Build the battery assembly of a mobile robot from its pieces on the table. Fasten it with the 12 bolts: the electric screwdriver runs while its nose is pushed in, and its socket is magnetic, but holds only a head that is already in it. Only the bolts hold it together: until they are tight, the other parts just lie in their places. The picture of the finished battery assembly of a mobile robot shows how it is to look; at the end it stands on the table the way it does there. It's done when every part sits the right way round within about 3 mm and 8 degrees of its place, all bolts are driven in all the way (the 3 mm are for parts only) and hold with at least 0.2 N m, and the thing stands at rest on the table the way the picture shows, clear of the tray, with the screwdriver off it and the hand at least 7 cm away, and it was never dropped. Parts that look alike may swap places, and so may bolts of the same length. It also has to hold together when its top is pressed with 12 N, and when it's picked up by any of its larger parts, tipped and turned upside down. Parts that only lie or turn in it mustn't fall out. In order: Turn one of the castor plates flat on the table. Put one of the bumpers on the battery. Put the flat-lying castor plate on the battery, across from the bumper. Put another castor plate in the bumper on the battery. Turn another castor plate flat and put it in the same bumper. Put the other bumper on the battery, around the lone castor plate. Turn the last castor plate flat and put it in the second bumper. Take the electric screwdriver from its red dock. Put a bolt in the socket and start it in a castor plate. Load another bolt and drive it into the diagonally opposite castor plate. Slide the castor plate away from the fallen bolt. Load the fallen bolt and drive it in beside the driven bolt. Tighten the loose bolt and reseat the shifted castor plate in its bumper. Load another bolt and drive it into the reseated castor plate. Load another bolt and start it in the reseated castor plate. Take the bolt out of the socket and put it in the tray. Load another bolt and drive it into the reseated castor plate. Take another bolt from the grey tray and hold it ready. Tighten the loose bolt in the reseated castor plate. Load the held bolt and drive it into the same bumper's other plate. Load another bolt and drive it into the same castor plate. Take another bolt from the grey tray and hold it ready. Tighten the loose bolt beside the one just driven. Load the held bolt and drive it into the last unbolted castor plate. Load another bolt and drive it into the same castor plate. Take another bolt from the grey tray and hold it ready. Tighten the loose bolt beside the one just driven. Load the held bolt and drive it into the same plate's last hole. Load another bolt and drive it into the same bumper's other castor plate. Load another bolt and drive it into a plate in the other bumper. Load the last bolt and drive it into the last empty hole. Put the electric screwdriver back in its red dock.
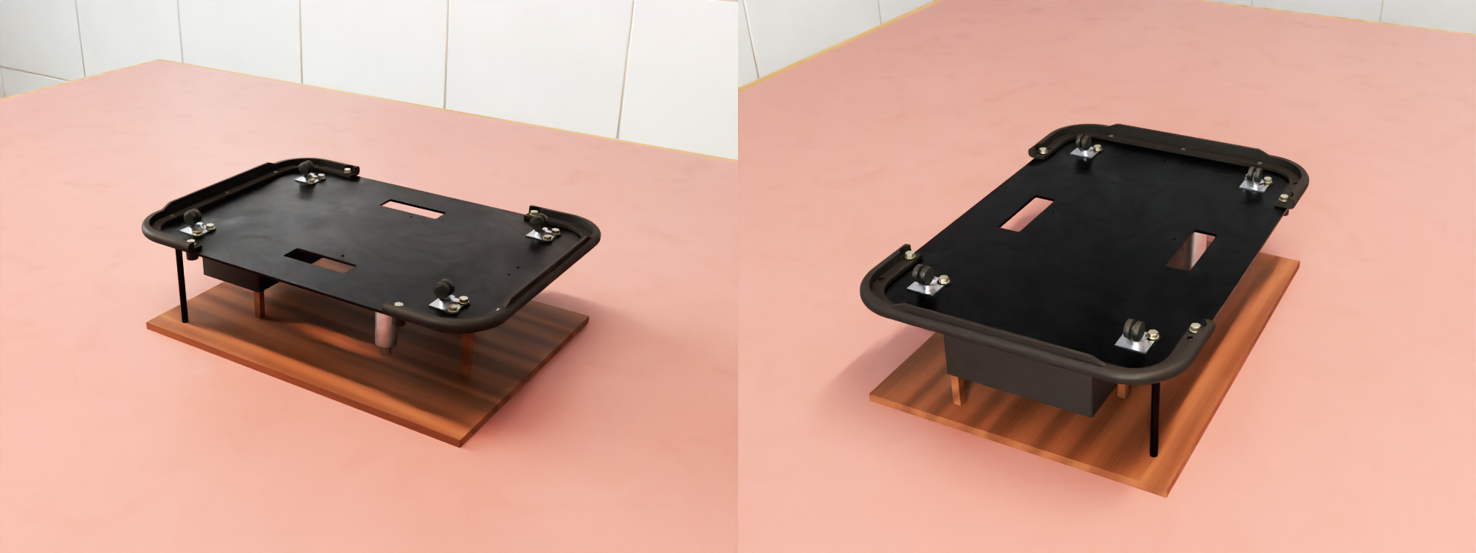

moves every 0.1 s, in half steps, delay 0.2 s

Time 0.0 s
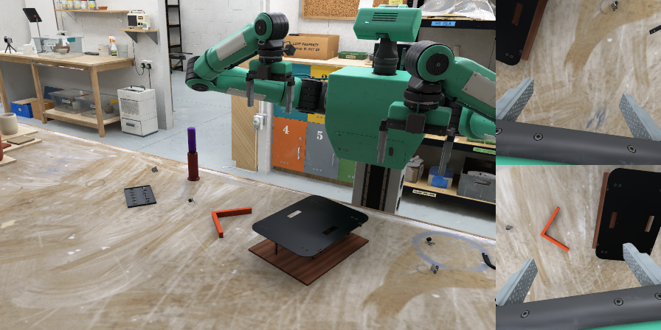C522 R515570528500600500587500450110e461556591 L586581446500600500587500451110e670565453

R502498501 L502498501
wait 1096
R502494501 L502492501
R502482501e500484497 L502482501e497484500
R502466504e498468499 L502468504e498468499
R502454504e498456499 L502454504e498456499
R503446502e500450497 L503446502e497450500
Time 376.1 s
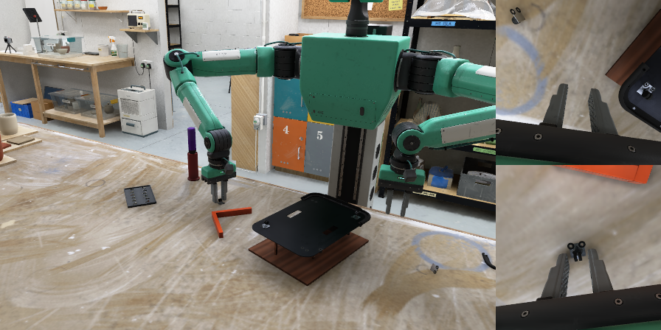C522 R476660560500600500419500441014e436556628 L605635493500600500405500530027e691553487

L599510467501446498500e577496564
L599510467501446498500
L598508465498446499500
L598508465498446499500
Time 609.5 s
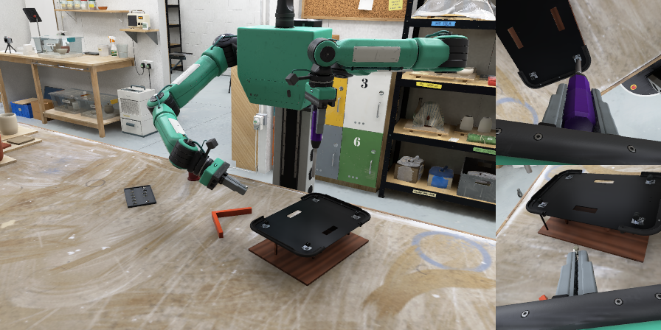C522 R499632520586545477474500403002e420593620 L549586526500600500476500597028e640533544

L451496499500448500500
L444496498500442500500e442480474
L440496498498438499500
L441494496497436500500
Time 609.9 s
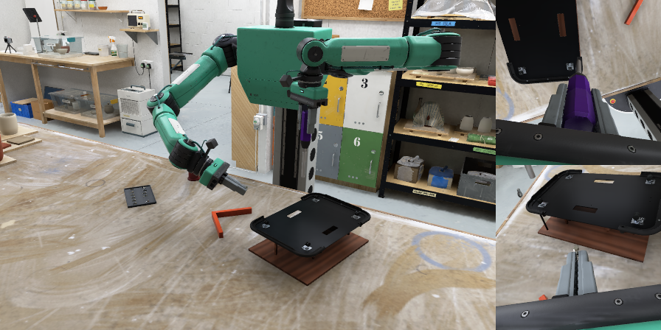C522 R499632520586545477474500403002e420593620 L541586525500600500446500584029e632531540

L445496497499438502500
L446498500500436500500
L444498498500438500500e440484483
L444496496499438502500
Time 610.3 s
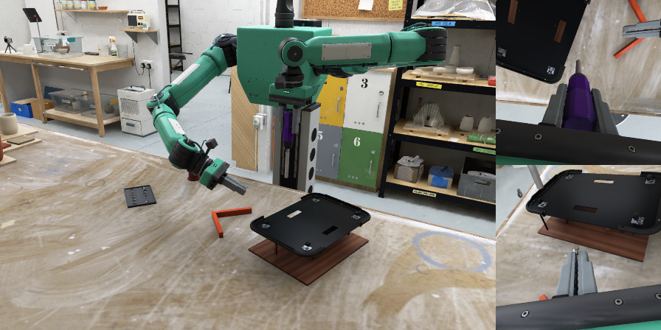C522 R499632520586545477474500403002e420593620 L528586524500600500414500551029e620527535

L441494496499436502500
L440498498500436500500
L444498498500440500500
L450498498498444499500e444486496
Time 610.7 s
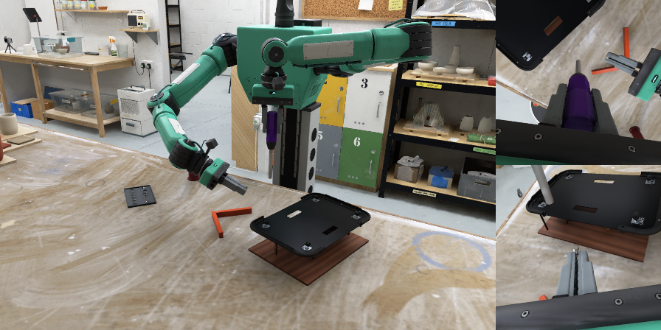C522 R499632520586545477474500403002e420593620 L516586522499600500400499505029e608524532

L457496498498452499500
L466496499499462502500
R500496503 L474498501499472502500
L484498501500482500500
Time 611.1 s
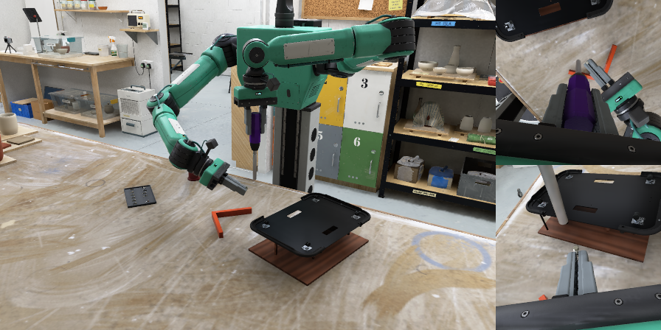C522 R499632520586545477474500403002e420593620 L504586521500600500407500464028e596521531

L492496501500490500500
hold
hold
L500496503500500500500
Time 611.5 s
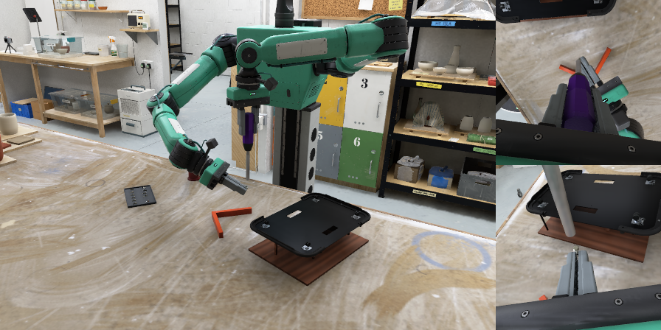C522 R499632520586545477474500403002e420593620 L500587521500600500414500450028e593521531

hold
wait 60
L500500503
L499502502
L498508503
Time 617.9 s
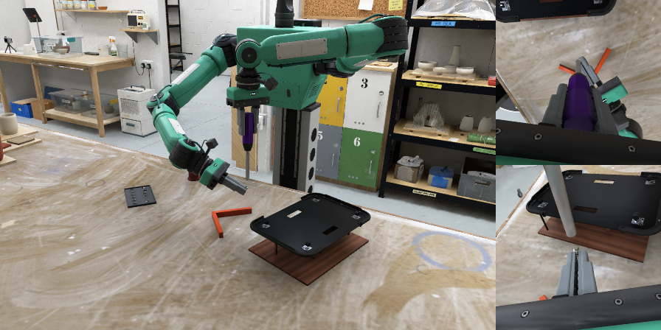C522 R499632520586545477474500403002e420593620 L500587521500600500414500450028e593521531

L499512504
L499514504
L499512504
L500506503
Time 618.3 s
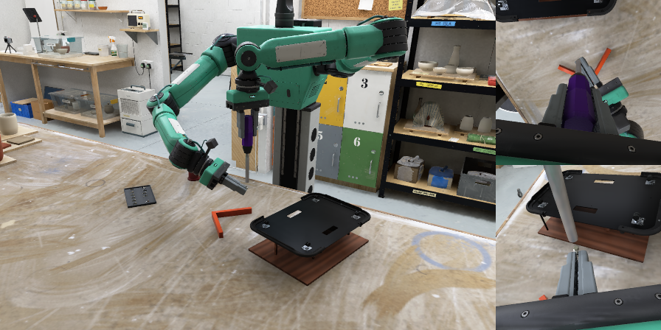C522 R499632520586545477474500403002e420593620 L500589521500600500414500450028e592522530

L499502502
L499500502
L500502503500502500500
L500502503500512500500
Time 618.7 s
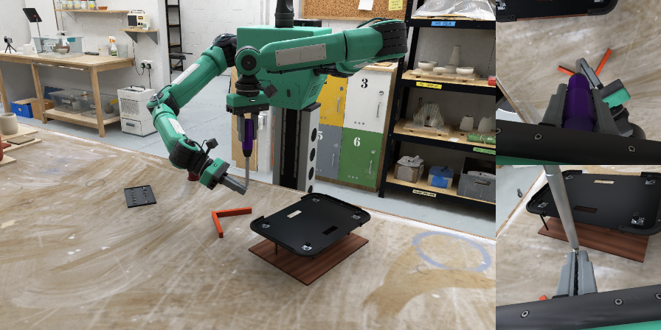C522 R499632520586545477474500403002e420593620 L500591521500600500414500450028e592523530

L500500503500526500500
L499498504500532500500
L499498504500532500500
L499498504500532500500
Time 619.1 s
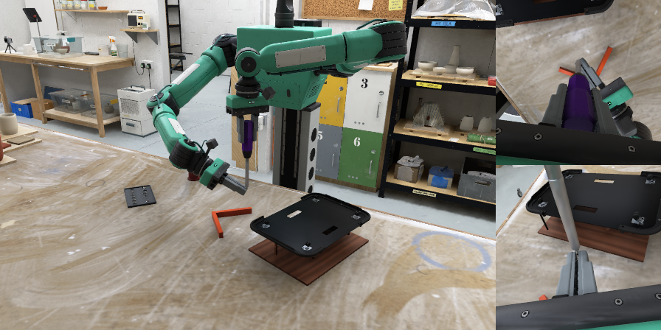C522 R499632521586545477474500403002e420593620 L500592520500600500409500458028e592524530

L500496503500532500500
L500496503500532500500e496500499
L500496503500532500500
L498498503500532500500
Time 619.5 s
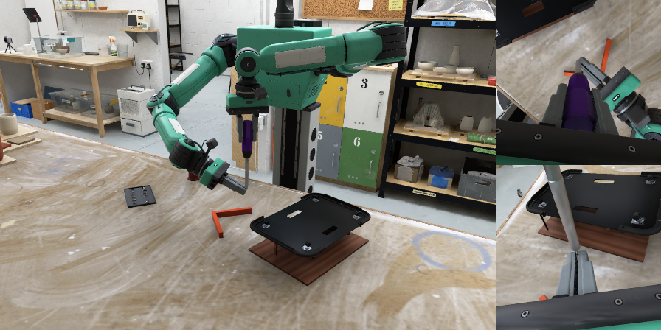C522 R499632520586545477474500403002e420593620 L500592521500600500402500482028e592525530

L496498505500532500500
L498498503500532500500
L499498502500532500500
L500496503499532502500
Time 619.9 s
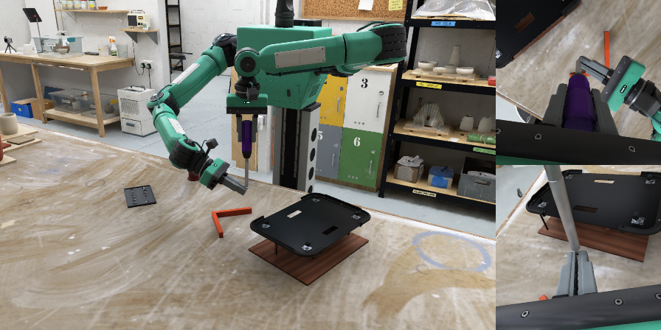C522 R499632520586545477474500403002e420593620 L500592521500600500400500506028e592526529

L502496504499532502500
L500496503500532500500
L499496502500532500500
L499496502500530500500
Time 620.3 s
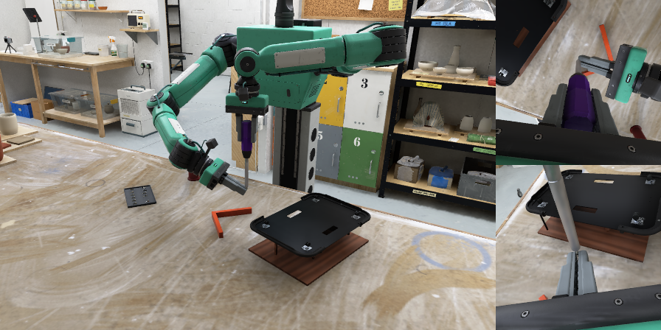C522 R499632520586545477474500403002e420593620 L500592521500600499405500530028e592527529

L500496503499532502500
L500496503499532502500
L499496504500528500500
L499498504500506500500e493498500
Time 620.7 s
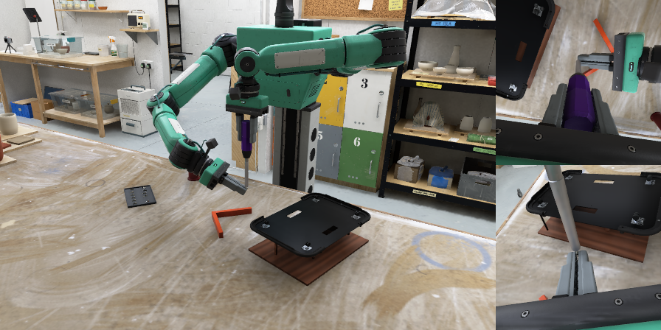C522 R499632520586545477474500403002e420593620 L500592520500600500415500552028e592528529

L499500504499486502500
L499498504499486502500
L499496502500494500500
L499496502
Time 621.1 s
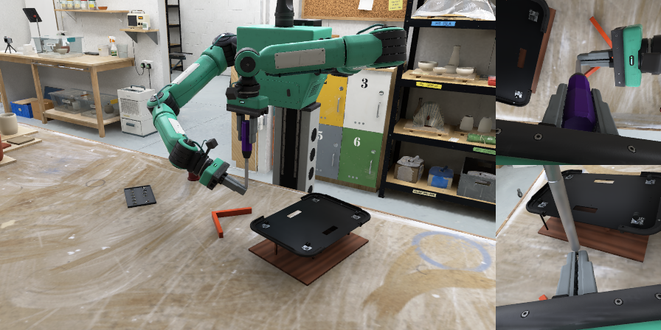C522 R499632520586545477474500403002e420593620 L500592521500600499418500557028e592527529

hold
hold
hold
hold
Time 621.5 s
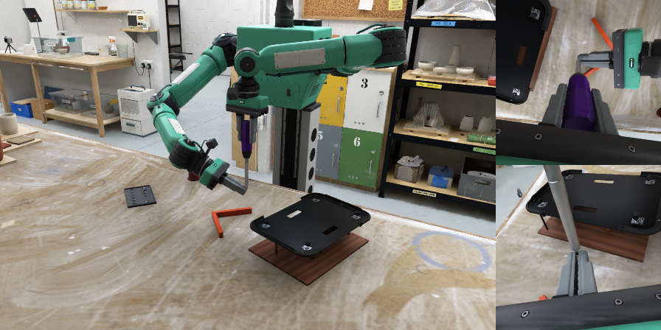C522 R499632520586545477474500403002e420593620 L500592521500600500417500555028e592527529

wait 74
L500496503499494502500
L499496502499486502500
L500496503500496500500
L499498504500520500500
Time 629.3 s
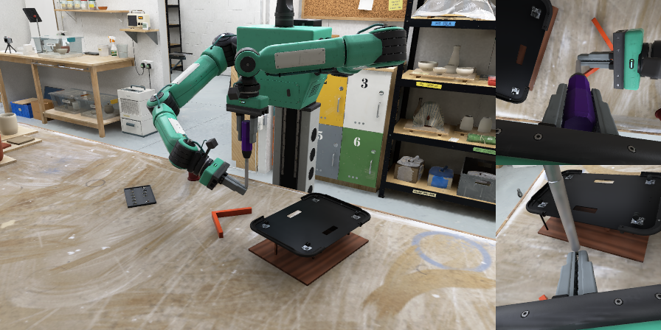C522 R499632520586545477474500403002e420593620 L500592521500600499415500552028e592527529

hold
L499498504499488502500
hold
L500496500502506501500
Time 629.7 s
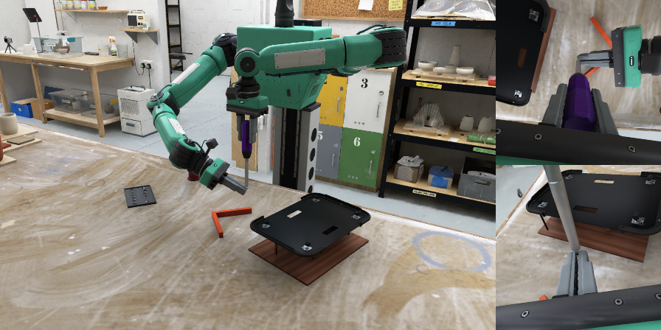C522 R499632520586545477474500403002e420593620 L500592521500600499418500557028e592528529

L500496500502516501500
L499496502500504500500
L499494504499494502500
hold
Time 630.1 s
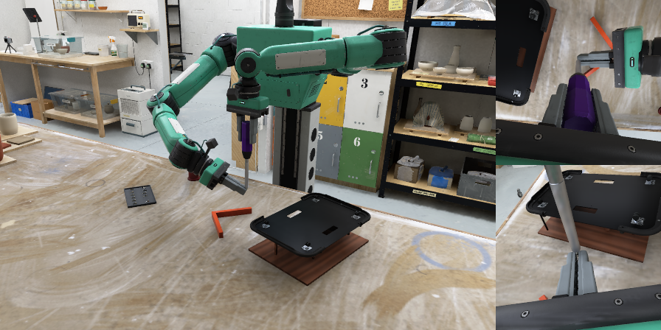C522 R499632520586545477474500403002e420593620 L500593520500600500418500557028e592528529

hold
L498496503500500500500
L498496503
hold
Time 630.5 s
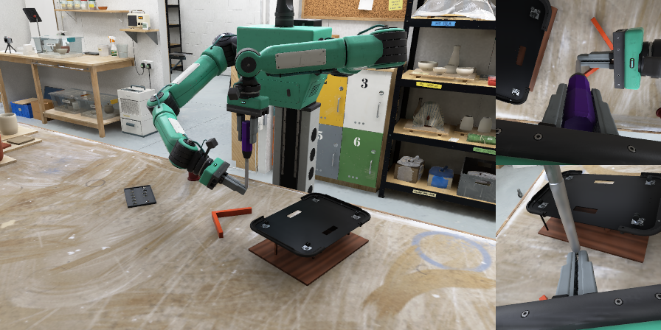C522 R499632520586545477474500403002e420593620 L500592521500600500416500555028e593528529

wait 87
R500498503500500500514
R500498503500500500509
hold
hold
hold
hold
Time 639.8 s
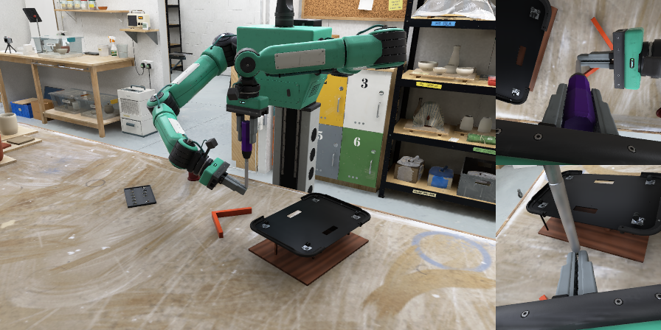C522 R499632520586545477474500403002e420593620 L500592521500600500417500555028e592528529

L500496503
R495496504 L502494501
R488496506 L502490497
R478496509501498506500 L507490488
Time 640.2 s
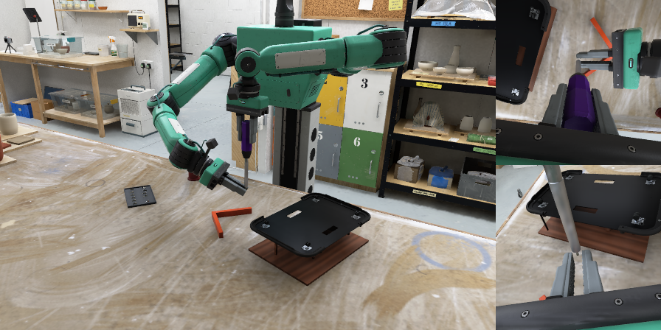C522 R499632521586545477474500403011e420593620 L500592521499600500417500555028e592528529

R469498515503496510503 L512492474
R454500525504494515500 L517498457
R438506536505492521496 L522504444
R424510546504488528500 L526510427e503510500
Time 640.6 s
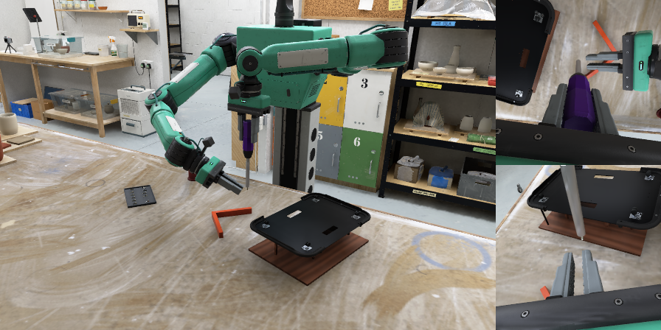C522 R495632522585548478475500403014e418591621 L501591517499600500417500555028e594528529

R415516554505486534500 L528514419498500499500
R410518558507484538500 L524514421
R406518560506482542500 L518514429
R406520560505482544500 L513514445
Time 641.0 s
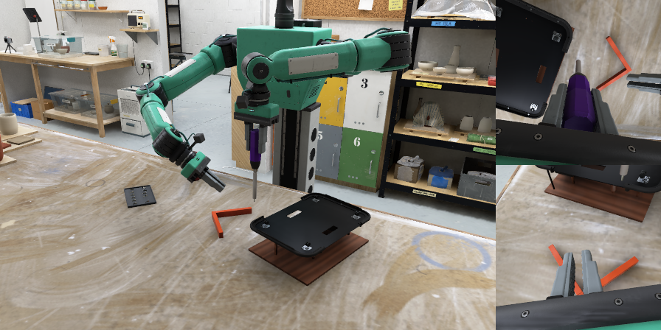C522 R479635531575565486483499401010e408583626 L506594502500600500416500555028e595530529

R406520560503482542503e469448519 L511512461
R403522560502482541500 L505508479
R400522561501484543496 L502504494
R400522561499484544500
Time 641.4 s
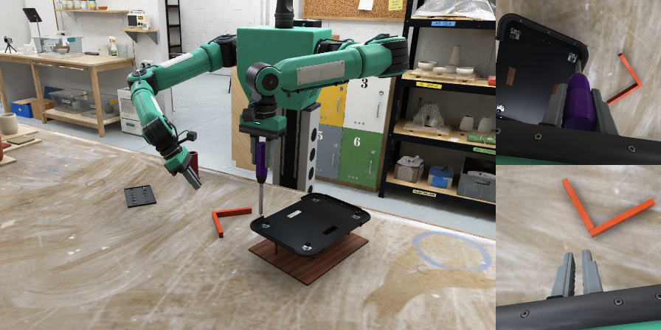C522 R459639543552585497496499400013e399572631 L510598488500600500417500555028e594533528

R402518559498482543500
R402518555496482542500 L500496503
R402518552496484542500
R405518551495484541500e481472533
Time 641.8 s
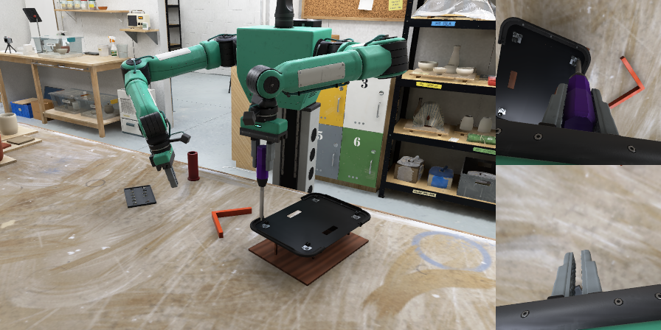C522 R437644556522597501509499400008e392564639 L510599487500600500417500555028e594534528

R413518547494484538500
R425520544492486534500
R440522538494490528500
R455516527496492522500
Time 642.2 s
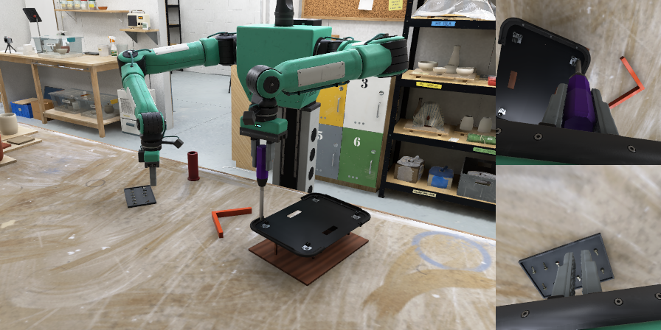C522 R416649566493600498521499402008e387558647 L510599487500600499417500555028e594533528

R471514519496494515500
R484512511
R495508506500500503500
hold
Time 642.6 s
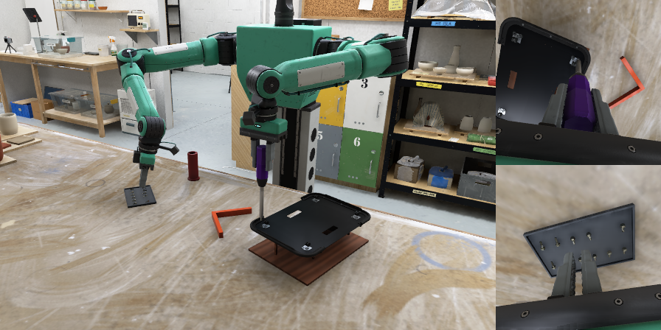C522 R406653572476597493528500404008e385558653 L510599487500600500417500555028e594533528

R502500501
hold
R500498503
hold
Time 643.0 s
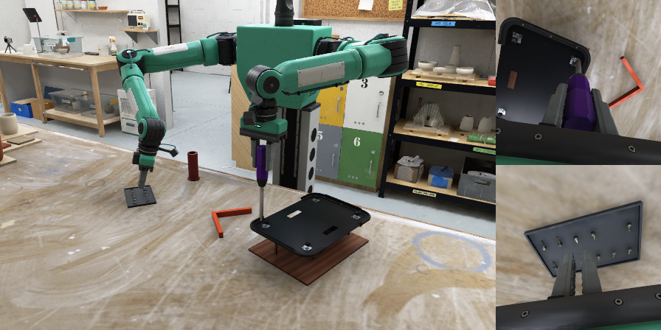C522 R405654573475597493528500404008e385558653 L510599487500600499417500555028e594533528

hold
hold
hold
hold
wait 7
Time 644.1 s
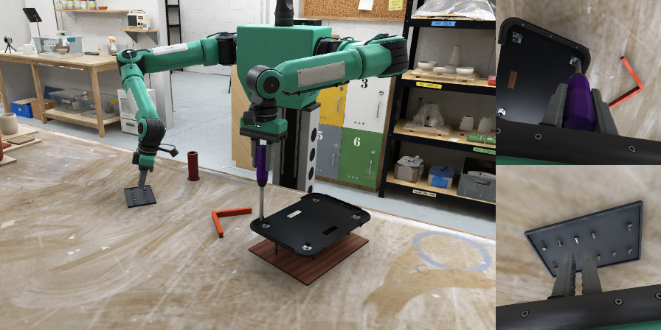C522 R405654573475597493528500404008e385558653 L510599487500600499417500555028e594533528

hold
hold
hold
hold
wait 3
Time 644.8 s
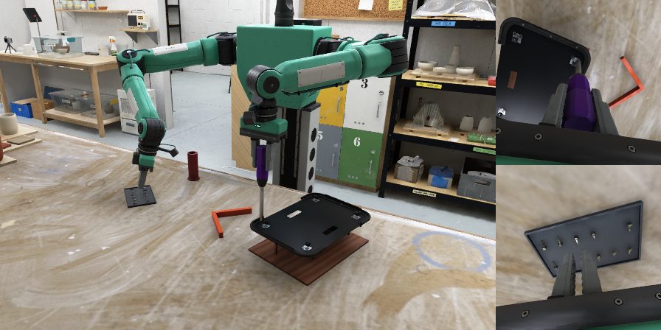C522 R405655573475597493528500404008e385558653 L510599487500600499417500555028e594533528

hold
hold
hold
hold
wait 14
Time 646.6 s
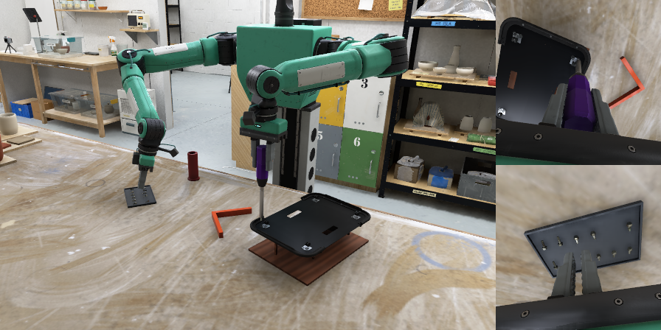C522 R405654573475597493528500404008e385558653 L510599487500600499417500555028e594533528

hold
hold
hold
hold
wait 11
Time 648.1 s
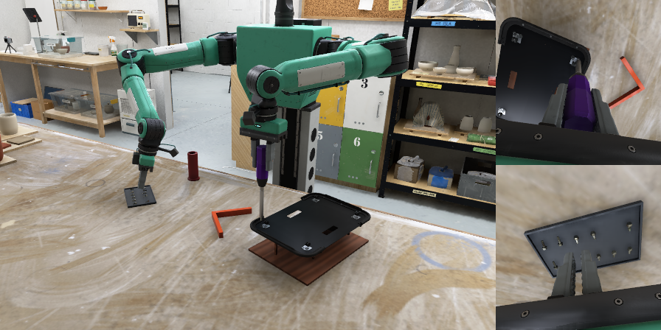C522 R405655573475597493528500404008e385558653 L510599487500600499417500555028e594533528

hold
hold
hold
hold
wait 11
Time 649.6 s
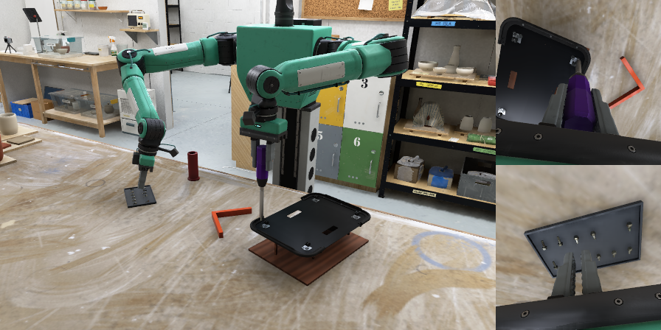C522 R405654573475597493528500404008e385558653 L510599487500600499417500555028e594533528

hold
hold
hold
hold
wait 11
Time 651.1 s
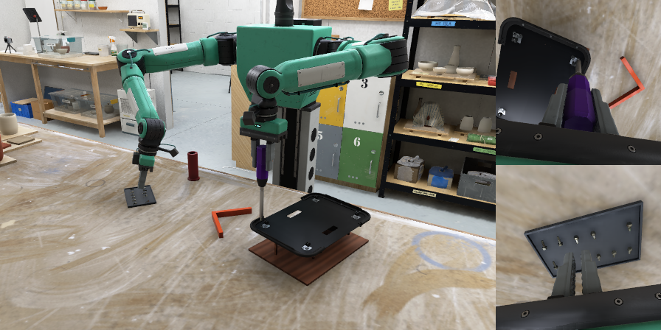C522 R405655573475597493528500404008e385558653 L510599487500600499417500555028e594533528

hold
hold
hold
hold
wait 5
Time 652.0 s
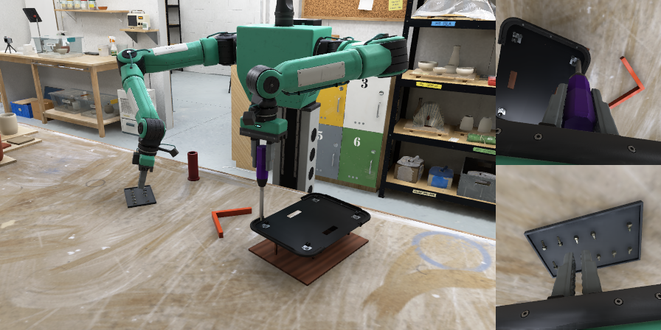C522 R405655573475597493528500404008e385558653 L510599487500600499417500555028e594533528

hold
hold
hold
hold
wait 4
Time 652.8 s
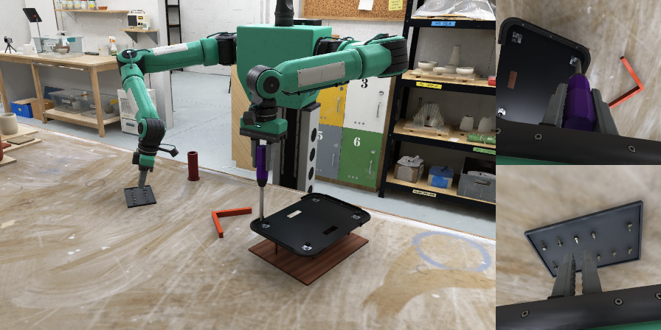C522 R405654573475597493528500404008e385558653 L510599487500600499417500555028e594533528

hold
hold
hold
hold
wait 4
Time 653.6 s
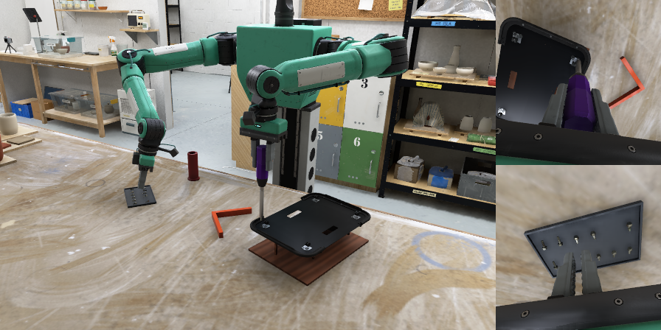C522 R405655573475597493528500404008e385558653 L510599487500600499417500555028e594533528

hold
hold
hold
hold
hold
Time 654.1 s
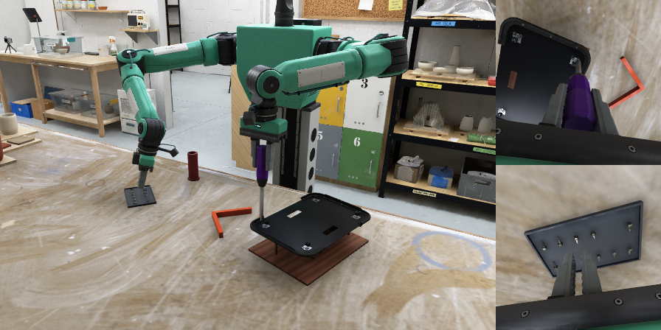C522 R405655573475597493528500404008e385558653 L510599487500600499417500555028e594533528

hold
hold
hold
hold
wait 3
